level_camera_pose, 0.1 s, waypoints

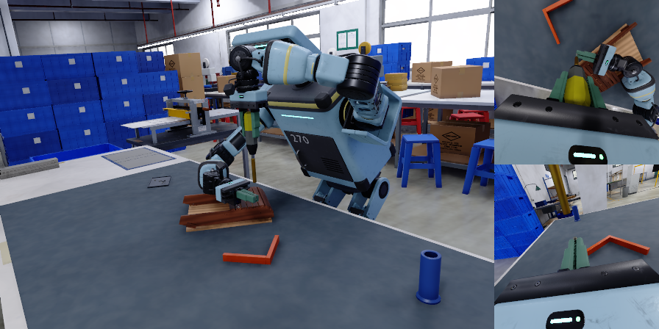R -11 401 1056, 67 5 -74, -74 0 -67, 2. L -4 194 1049, 0 100 0, -67 0 74, 33. Base. Camera 513, -2 27 96, 100 8 0
R497600514567505426426500433002 L499548512500600500433500574033 B500500500

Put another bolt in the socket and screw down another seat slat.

R497600514567506426426500433004 L499550513500600500433500574000 B500499500
